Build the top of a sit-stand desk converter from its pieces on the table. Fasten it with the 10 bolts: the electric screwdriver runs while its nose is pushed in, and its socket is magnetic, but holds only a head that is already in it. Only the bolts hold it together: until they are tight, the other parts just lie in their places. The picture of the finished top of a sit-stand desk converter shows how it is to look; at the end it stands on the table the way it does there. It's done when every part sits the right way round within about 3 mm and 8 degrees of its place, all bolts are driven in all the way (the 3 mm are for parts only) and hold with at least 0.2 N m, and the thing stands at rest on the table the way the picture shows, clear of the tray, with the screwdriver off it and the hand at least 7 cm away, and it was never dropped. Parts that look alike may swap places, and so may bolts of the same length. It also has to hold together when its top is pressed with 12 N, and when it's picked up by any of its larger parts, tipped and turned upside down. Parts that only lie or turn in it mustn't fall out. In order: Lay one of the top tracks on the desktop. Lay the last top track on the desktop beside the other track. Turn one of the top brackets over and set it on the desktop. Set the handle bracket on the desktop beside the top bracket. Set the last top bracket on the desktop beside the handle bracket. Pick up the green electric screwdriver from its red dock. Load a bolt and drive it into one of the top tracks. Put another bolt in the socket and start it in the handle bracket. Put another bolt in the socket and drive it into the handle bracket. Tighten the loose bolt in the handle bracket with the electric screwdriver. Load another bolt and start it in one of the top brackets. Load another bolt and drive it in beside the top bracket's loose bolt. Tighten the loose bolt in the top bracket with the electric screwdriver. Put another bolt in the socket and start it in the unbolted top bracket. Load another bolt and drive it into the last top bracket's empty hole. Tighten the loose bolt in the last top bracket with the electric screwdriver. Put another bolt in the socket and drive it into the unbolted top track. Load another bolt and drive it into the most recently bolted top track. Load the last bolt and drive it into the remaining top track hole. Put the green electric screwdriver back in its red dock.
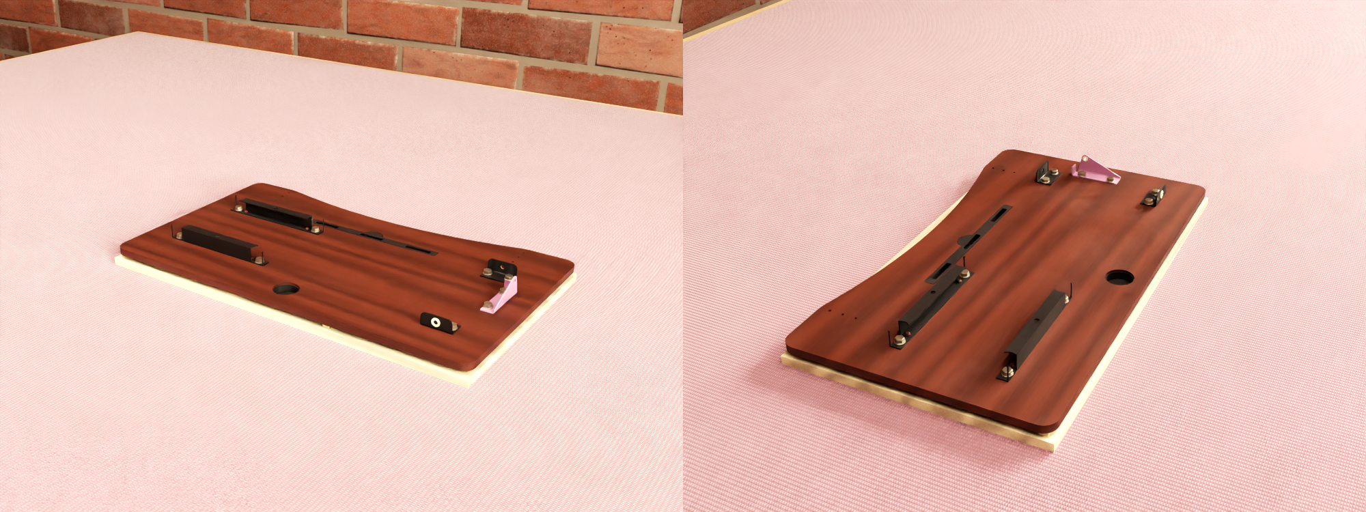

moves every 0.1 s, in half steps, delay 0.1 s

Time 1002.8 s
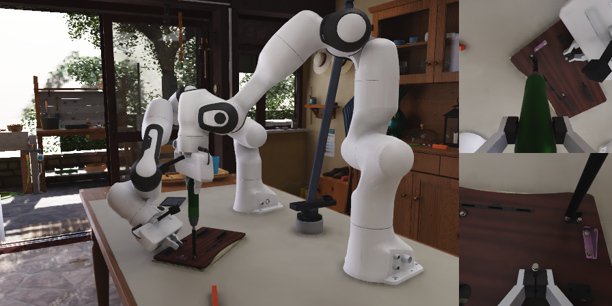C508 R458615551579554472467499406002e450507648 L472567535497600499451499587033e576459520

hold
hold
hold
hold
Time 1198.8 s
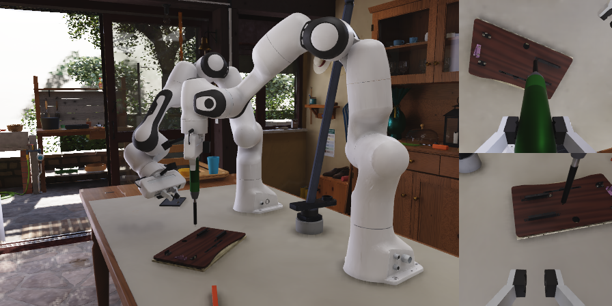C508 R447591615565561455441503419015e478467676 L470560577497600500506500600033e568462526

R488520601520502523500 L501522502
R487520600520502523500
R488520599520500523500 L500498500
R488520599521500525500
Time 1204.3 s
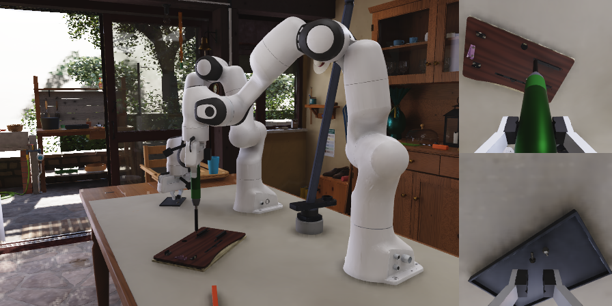C508 R435616706500600499433499426015e481467695 L470564577497600501506500600033e567462526

hold
hold
hold
hold
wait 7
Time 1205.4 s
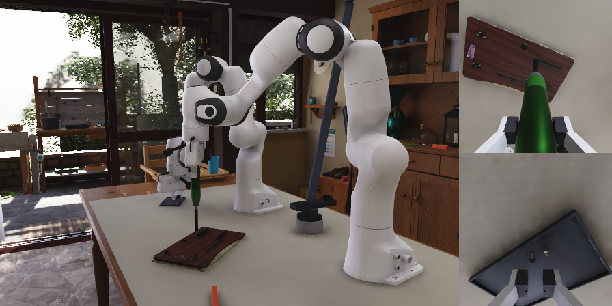C508 R435616706500600499433499426015e481467695 L470564577497600501506500600033e567462526

hold
hold
hold
hold
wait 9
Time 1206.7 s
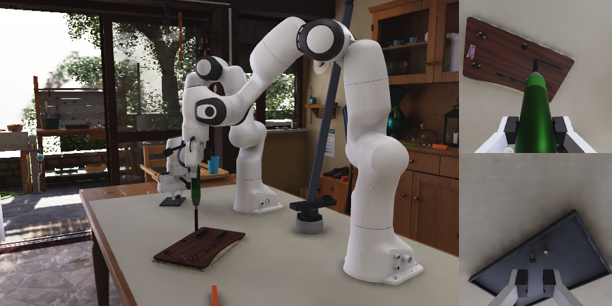C508 R435616706500600499433499426015e481467695 L470564577497600501506500600033e567462526

hold
hold
hold
hold
hold
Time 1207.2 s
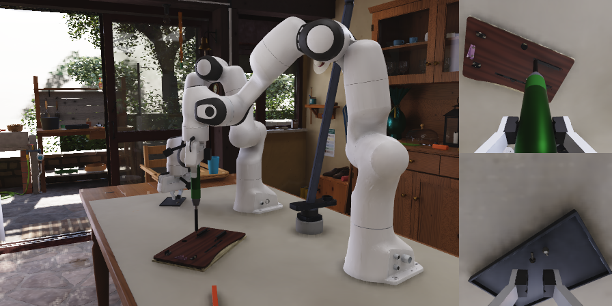C508 R435616706500600499433499426015e481467695 L470564577497600501506500600033e567462526

hold
hold
hold
hold
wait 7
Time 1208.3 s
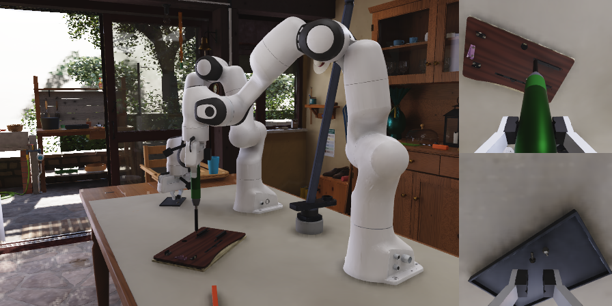C508 R435616706500600499433499426015e481467695 L470564577497600501506500600033e567462526

hold
hold
hold
hold
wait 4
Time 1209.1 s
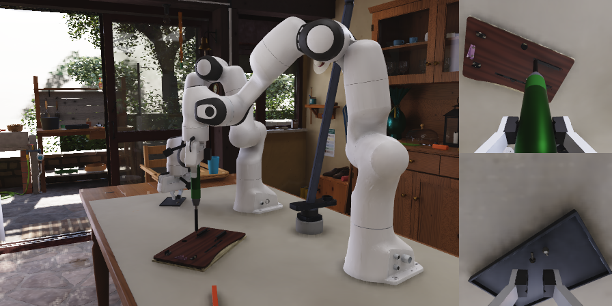C508 R435616706500600499433499426015e481467695 L470564577497600501506500600033e567462526

hold
hold
hold
hold
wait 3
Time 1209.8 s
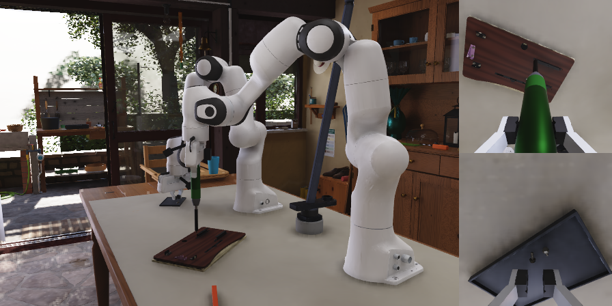C508 R435616706500600499433499426015e481467695 L470564577497600501506500600033e567462526

hold
hold
L500502500
L501504502498500501500
L503508501
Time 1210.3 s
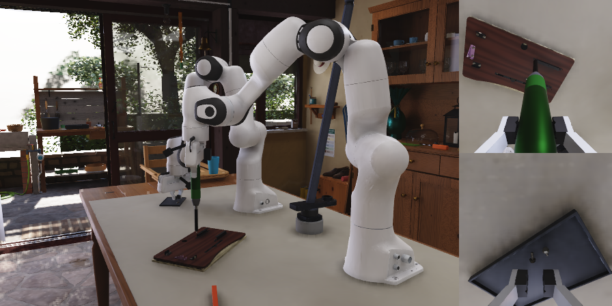C508 R435616706500600499433499426015e481467695 L470564577497600500506500600033e566463526

L503506501
L502506499
L501506502
hold
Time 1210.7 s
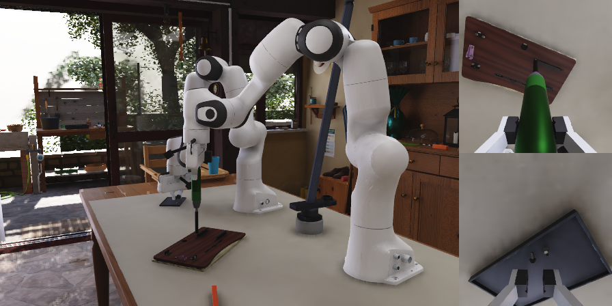C508 R435616706500600499433499426015e481467695 L470566577497600500506500600033e566463526

hold
hold
hold
hold
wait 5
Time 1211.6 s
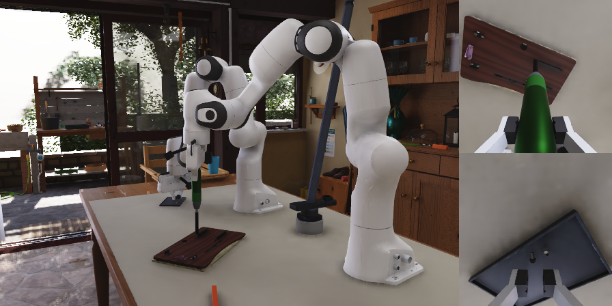C508 R435616706500600499433499426015e481467695 L471566577497600500506500600033e566463526

hold
hold
hold
hold
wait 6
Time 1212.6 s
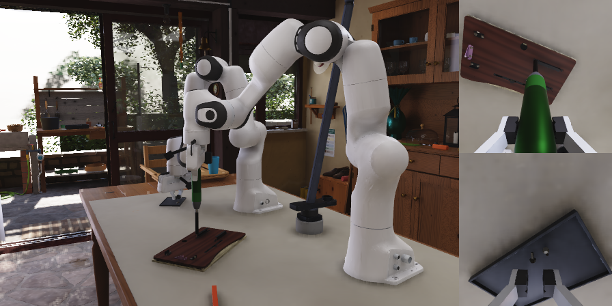C508 R435616706500600499433499426015e481467695 L471566577497600500506500600033e566463526

hold
hold
hold
hold
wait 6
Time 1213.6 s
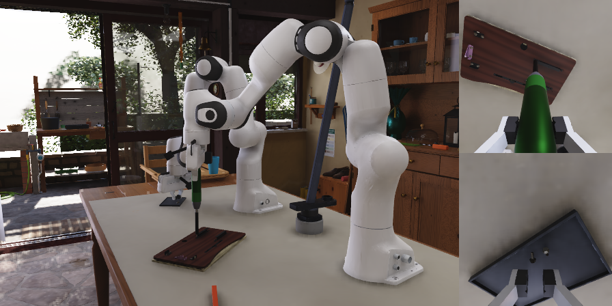C508 R435616706500600499433499426015e481467695 L471566577497600500506500600033e566463526

hold
hold
hold
hold
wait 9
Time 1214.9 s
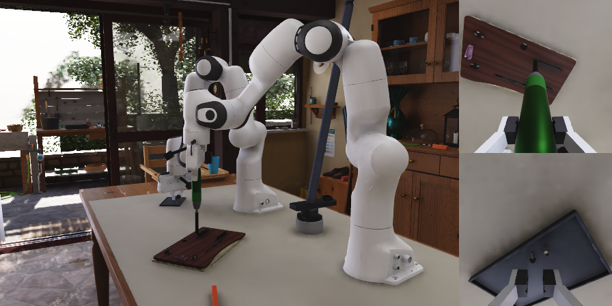C508 R435616706500600499433499426015e481467695 L471566577497600500506500600033e566463526

hold
hold
hold
hold
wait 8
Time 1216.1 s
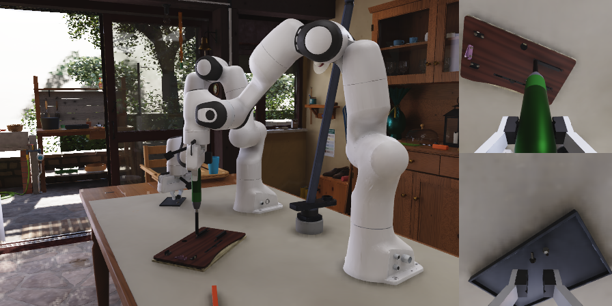C508 R435616706500600499433499426015e481467695 L471566577497600500506500600033e566463526

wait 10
L499500498
L498502497503500501500
hold
L501498497
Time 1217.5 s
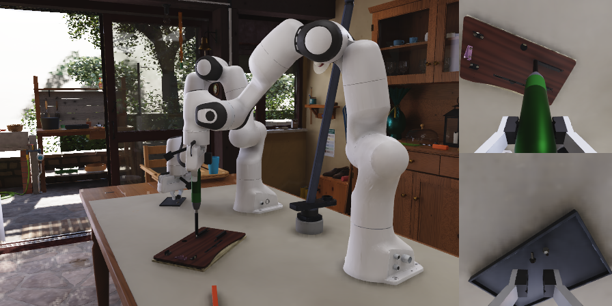C508 R435616706500600499433499426015e481467695 L470567577497600501506499600033e565463526

hold
L500498500
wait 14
L501498502
L501498504497500499500
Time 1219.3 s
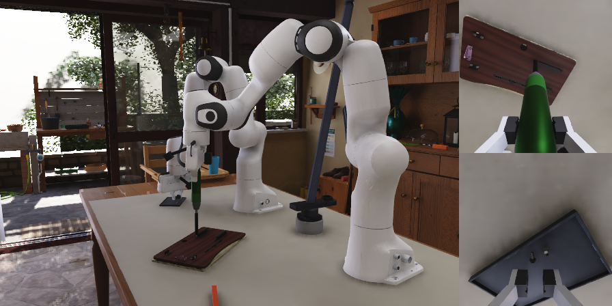C508 R435616706500600499433499426015e481467695 L470567577497600501506499600033e566463526

hold
hold
hold
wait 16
L500502500
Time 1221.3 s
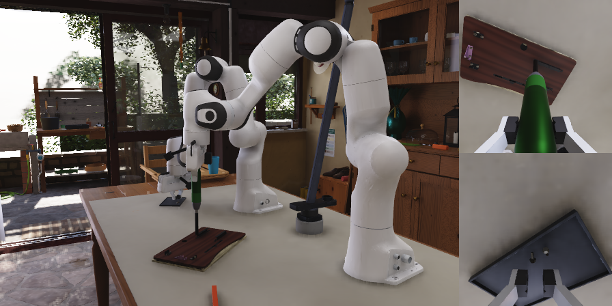C508 R435616706500600499433499426015e481467695 L470567577497600500506500600033e565463526

L500506500
L500508500
L500506500
hold
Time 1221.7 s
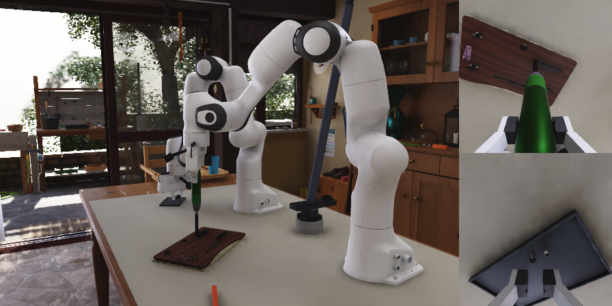C508 R435616706500600499433499426015e481467695 L470569577497600500506500600033e564463526

hold
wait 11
L500500500
L500504500
L500508500
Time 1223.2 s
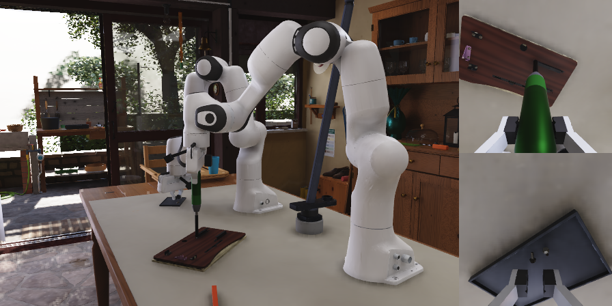C508 R435616706500600499433499426015e481467695 L470569577497600500506500600033e564463526

L500512500
hold
hold
L502508499
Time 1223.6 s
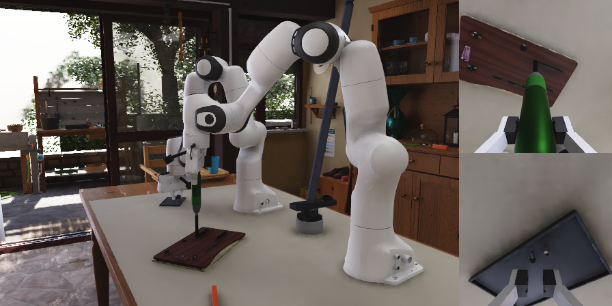C508 R435616706500600499433499426015e481467695 L470570577497600500506500600033e564464526

hold
hold
L502508499
L502510499
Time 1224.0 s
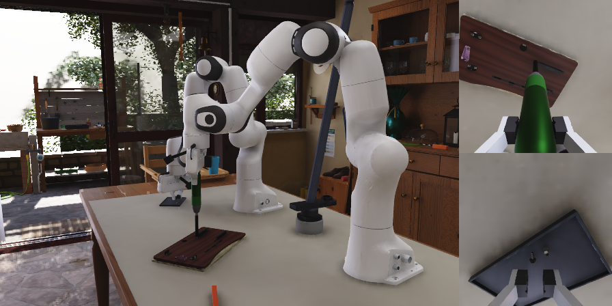C508 R435616706500600499433499426015e481467695 L470570577497600500506500600033e564464526

hold
hold
hold
L502510499
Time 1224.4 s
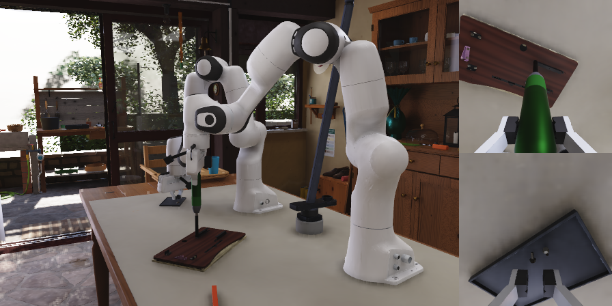C508 R435616706500600499433499426015e481467695 L470570577497600500506500600033e563464526

hold
hold
hold
L502510499
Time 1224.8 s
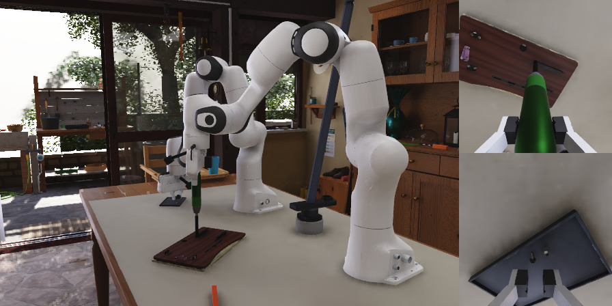C508 R435616706500600499433499426015e481467695 L470570577497600500506500600033e563464526

hold
hold
L500510500
hold
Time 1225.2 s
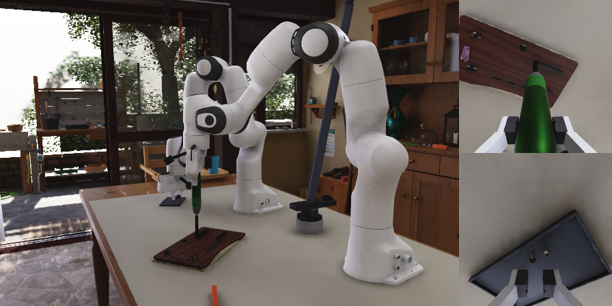C508 R435616706500600499433499426015e481467695 L470570577497600500506500600033e563464526

L502510499
hold
L502510499
hold
